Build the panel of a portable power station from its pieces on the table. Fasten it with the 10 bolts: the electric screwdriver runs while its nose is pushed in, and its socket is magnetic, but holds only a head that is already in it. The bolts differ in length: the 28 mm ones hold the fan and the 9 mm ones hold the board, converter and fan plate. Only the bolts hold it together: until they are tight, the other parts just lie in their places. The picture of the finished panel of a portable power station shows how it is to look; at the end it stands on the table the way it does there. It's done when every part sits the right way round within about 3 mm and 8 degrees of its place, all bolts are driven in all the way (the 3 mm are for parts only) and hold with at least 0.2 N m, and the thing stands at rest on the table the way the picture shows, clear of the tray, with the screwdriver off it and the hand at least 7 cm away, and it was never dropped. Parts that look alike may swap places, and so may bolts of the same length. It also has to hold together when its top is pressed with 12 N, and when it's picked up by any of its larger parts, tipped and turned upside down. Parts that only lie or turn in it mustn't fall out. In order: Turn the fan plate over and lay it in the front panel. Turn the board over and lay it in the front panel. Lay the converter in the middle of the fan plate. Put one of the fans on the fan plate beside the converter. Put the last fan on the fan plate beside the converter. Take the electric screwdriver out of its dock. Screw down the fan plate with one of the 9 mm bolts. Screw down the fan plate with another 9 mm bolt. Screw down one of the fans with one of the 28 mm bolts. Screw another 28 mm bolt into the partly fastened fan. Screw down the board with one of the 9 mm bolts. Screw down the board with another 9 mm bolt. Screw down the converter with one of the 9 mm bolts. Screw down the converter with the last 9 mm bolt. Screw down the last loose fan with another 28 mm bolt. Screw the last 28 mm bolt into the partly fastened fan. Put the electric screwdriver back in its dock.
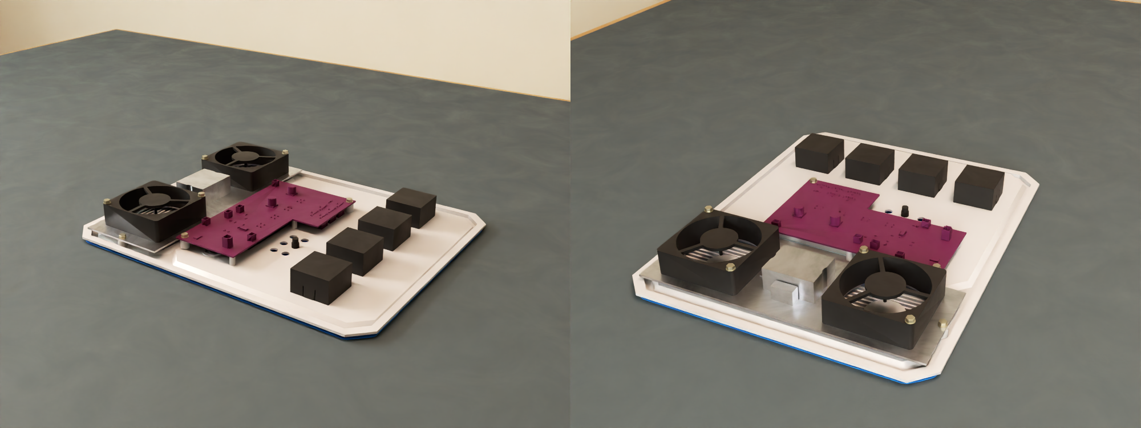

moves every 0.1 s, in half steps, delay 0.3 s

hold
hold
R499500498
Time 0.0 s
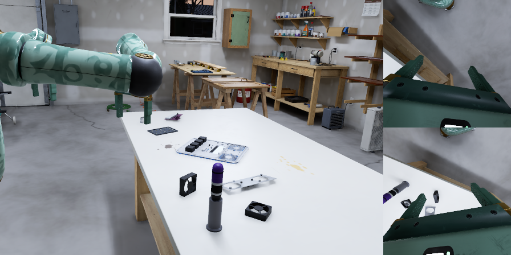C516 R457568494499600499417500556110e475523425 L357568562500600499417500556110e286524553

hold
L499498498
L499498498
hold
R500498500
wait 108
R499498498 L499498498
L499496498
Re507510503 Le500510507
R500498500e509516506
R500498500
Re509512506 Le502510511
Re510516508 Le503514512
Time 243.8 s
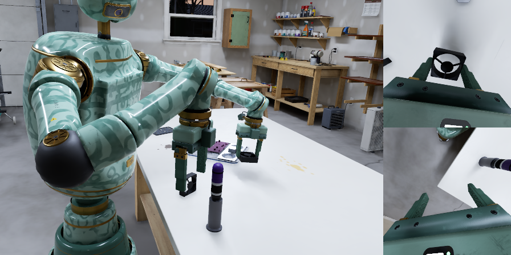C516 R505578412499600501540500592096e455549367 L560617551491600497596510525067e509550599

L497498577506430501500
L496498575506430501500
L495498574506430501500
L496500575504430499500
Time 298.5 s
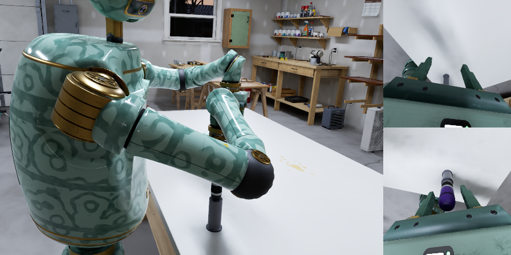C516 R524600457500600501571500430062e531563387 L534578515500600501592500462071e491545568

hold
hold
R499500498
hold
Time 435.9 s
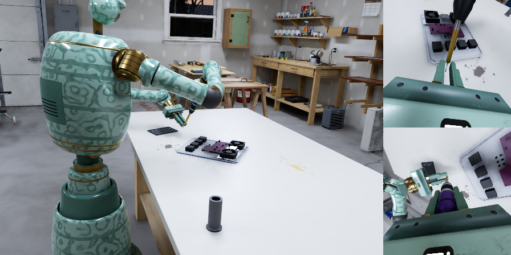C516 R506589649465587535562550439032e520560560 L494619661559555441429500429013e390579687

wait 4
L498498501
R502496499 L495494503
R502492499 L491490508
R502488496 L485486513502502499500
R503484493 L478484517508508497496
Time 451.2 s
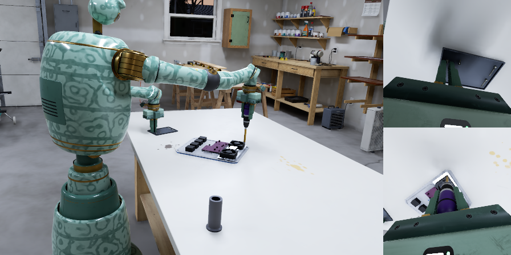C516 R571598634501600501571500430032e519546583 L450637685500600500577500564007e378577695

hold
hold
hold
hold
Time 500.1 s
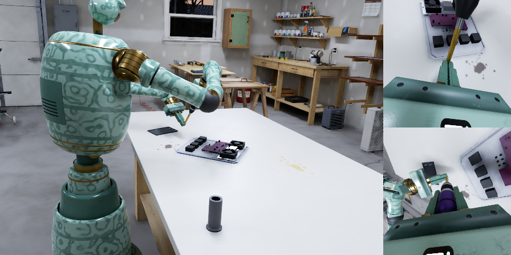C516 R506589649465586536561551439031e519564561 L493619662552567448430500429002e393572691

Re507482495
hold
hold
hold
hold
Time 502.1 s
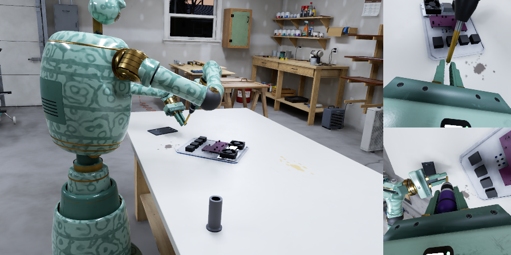C516 R506589649465586536561550439031e520561560 L494618661553567448430500429013e393573691

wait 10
L498496501
R501496497 L495492503
R501494497 L490486510
R501490497 L486482515502502499496
R501488494 L482482517509512496500
R504488492 L482486520520522491500
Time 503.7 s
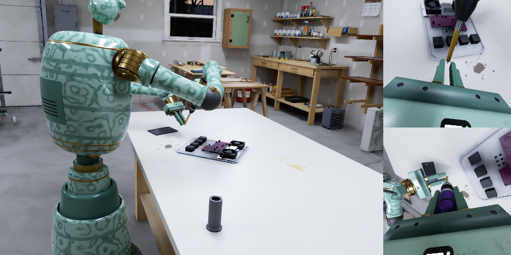C516 R506589649465586536561550439031e520561560 L493618662553567448430500429013e392572691

R507488488498500497500 L484492523532536483505
R508488483495498496500 L487498523543550478500
R509490474493498493500 L488502525549558476500
R512492465490500490500 L487506523550562478500
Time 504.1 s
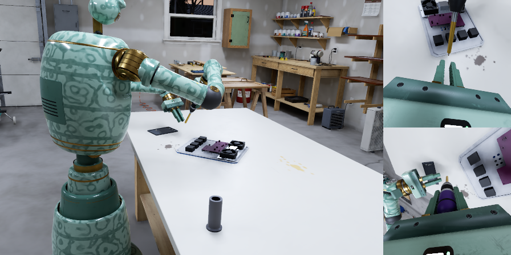C516 R507587647465587536561550439031e520560559 L489614666550570449422511438013e390570694

R512496458488500486500 L487508523549564479500
R514498454485498486500 L486508526547564480500
R515500451484498484500 L486508526547566480500
R514502447483500482500 L489510527545568481500
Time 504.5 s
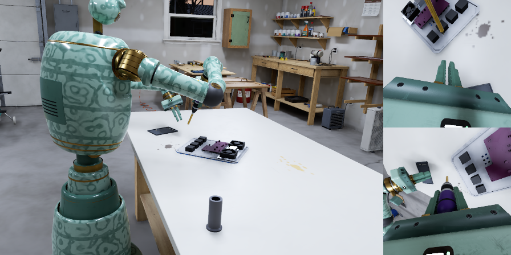C516 R509586642470590531564543436031e521557557 L487615671543578454410538479008e391568695

R515506444483500482500 L488512525545570484500
R515508444483500485500 L486514526544570487500
R516512445483500485500 L486514526541570489500
R515514448484500484500 L486514526539572490500
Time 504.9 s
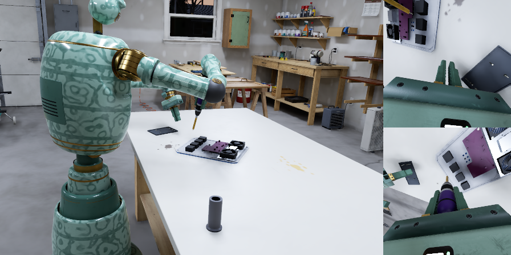C516 R512586630483597519569525432031e523552551 L484617677534587464425548545008e393566695

R513516455485500486500 L489514527539574493500
R513516462489500488500 L489514527538572496500
R511516470492500491500 L488516528537574497500
R504518478494500495500 L489518527536574500500
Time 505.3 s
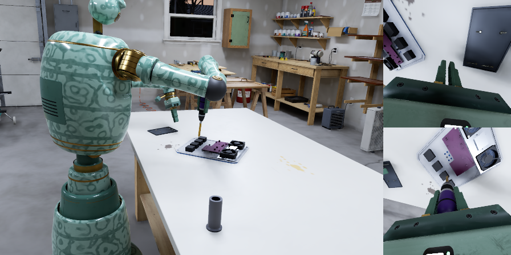C516 R516589619494600507571509430031e523549545 L482621683526594476465532588008e395565694

R501518487 L489518527536574502500
R501514494499500498500 L488520528534576503500
R501512497 L488520528532576507500
R499510498 L489520527528572510500
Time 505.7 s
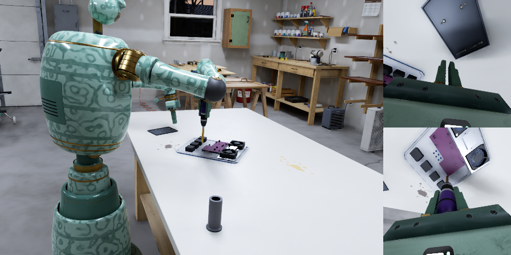C516 R518594613500600501571501430031e522549542 L480625689518598490519506598008e397565693

R499506498 L492514520523556509500
R499502498 L492510513516538506500
L495504506508520502500
L497502502
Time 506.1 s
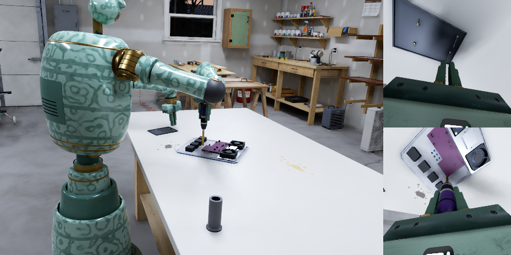C516 R518597613501600501571500430031e522550541 L477629695511599505568489573008e399565691

hold
hold
L500498500
hold
hold
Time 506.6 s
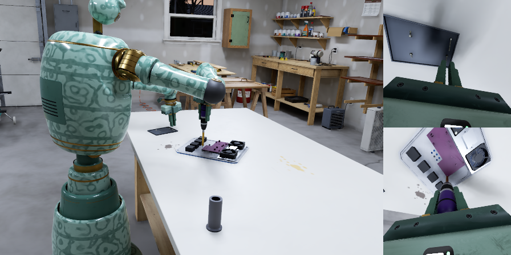C516 R518597613501600501571500430031e522550541 L477630697511599509577486563008e399565691

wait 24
R499500498
R499504498
R499506498
R498506501
R498506501
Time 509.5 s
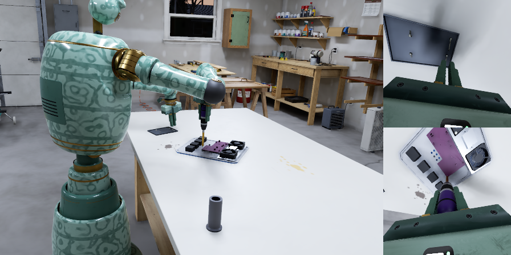C516 R518598613501600501571500430031e522550541 L477630697511599508577486563008e399565691

R499506498
R499504498
R499506498
hold
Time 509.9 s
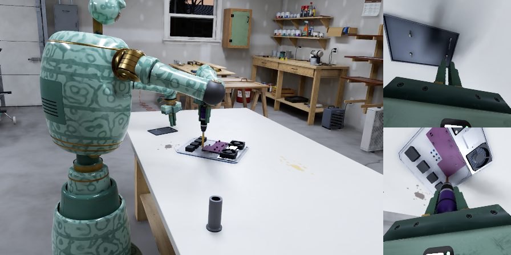C516 R518600613501600501571500430031e522551541 L477630697511599508577486563008e399565691

hold
hold
R500498500
hold
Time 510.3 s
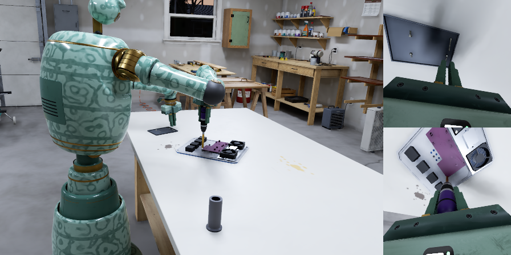C516 R518600613501600501571500430031e521552541 L477630697511599508577486563008e399565691

R500500500
R499504498
R499508498
hold
hold
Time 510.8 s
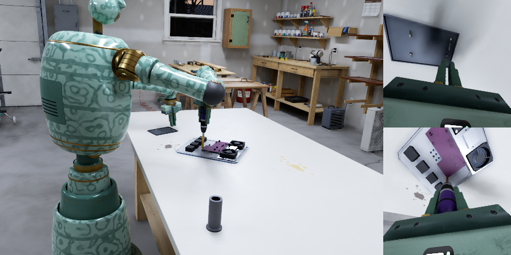C516 R518601613500600501571500430031e521552541 L477630697511599509577486563008e399565691

hold
hold
R500506500
hold
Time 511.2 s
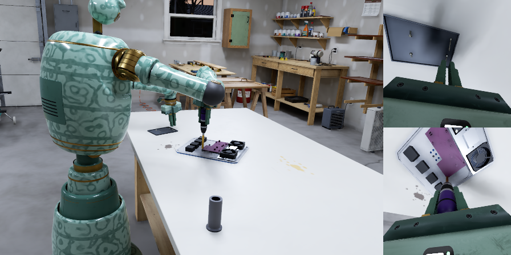C516 R518601613501600501571500430031e521552541 L477630697511599509577486563008e399565691

hold
R499506498
hold
hold
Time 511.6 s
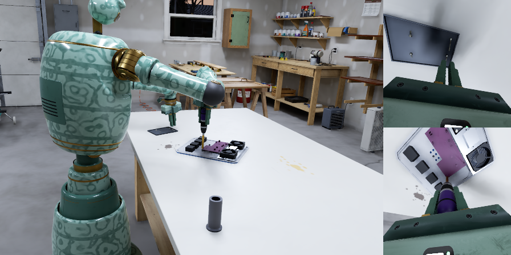C516 R518601613500600501571500430031e521552541 L477630697511599509577486563008e399565691

hold
R500506500
hold
hold
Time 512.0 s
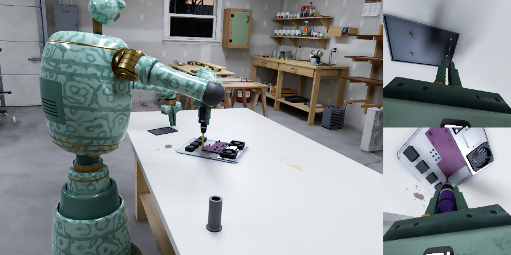C516 R518602613501600501571500430031e521552541 L477630697511599509577486563008e399565691

R499506498
hold
hold
R500506500
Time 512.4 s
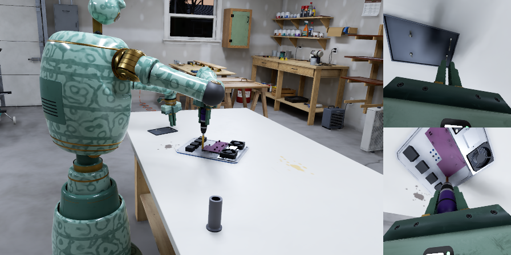C516 R518602613500600501571500430031e521552541 L477630697511599509577486563008e399565691

hold
hold
R499506498
hold
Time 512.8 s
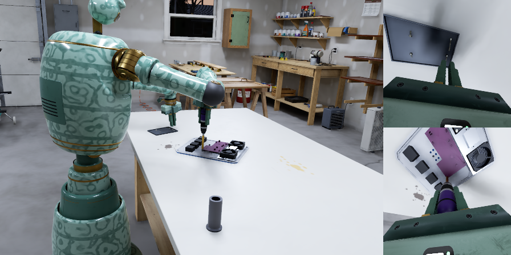C516 R518602613500600501571500430031e521553541 L477630697511599509577486563008e399565691

hold
R500506500
hold
hold
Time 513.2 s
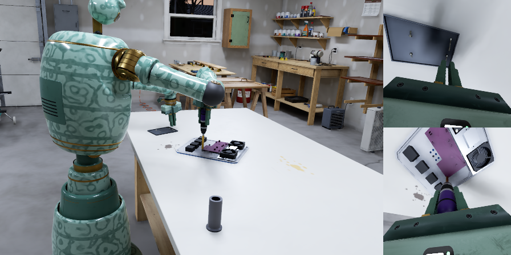C516 R518602613501600501571500430031e521553541 L477630697511599509577486563008e399565691

hold
R499506498
hold
hold
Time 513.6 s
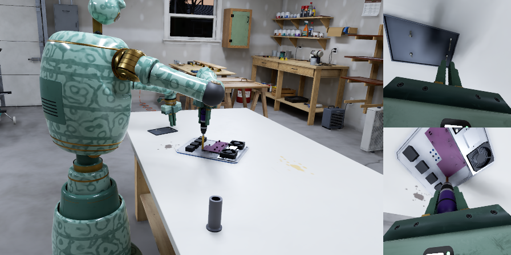C516 R518602613500600501571500430031e521553541 L477630697511599509577486563008e399565691

R500506500
hold
hold
R499506498
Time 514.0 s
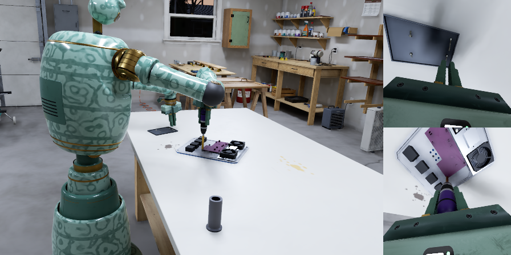C516 R518602613501600501571500430031e521553541 L477630697511599509577486563008e399565691

hold
hold
R500506500
hold
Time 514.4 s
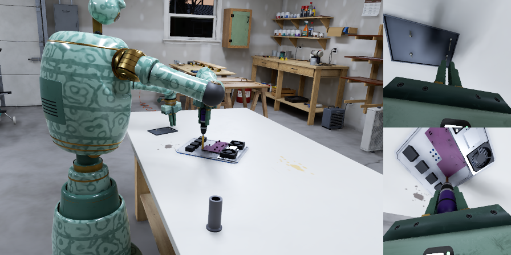C516 R518602613501600501571500430031e521553541 L477630697511599509577486563008e399565691

hold
Re504488499
hold
hold
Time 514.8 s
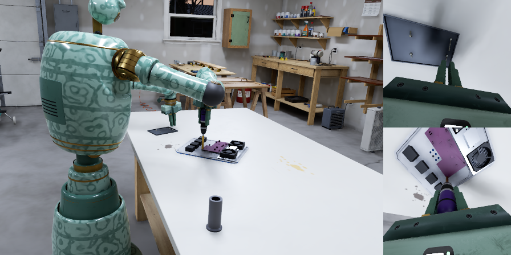C516 R518602613500600501571500430031e521553541 L477630697511599509577486563008e399565691

hold
hold
hold
hold
hold
